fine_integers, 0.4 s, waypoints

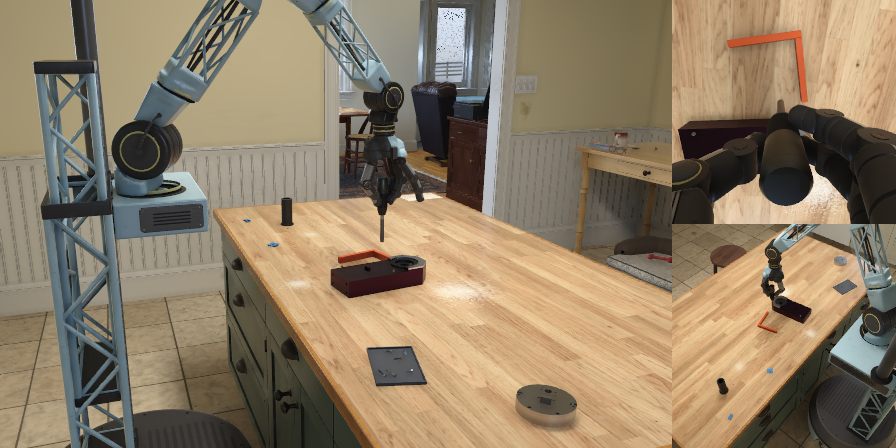R 680 27 973, 5 3 -100, 100 6 5, 18, tips 0 -23 176, 30 12 177, 0 18 178, -30 95 176. Camera -14 -1526 1362, 32 91 -26, 94 -33 0
67969,2680,97253,21439,22766,940,1761,0,-2318,17562,3034,1223,17742,0,1773,17787,-3034,9516,17630

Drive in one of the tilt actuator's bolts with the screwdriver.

69640,-4294,96784,22471,21675,919,338,0,-383,16838,3034,-277,17072,0,1,17007,-3034,9478,17647
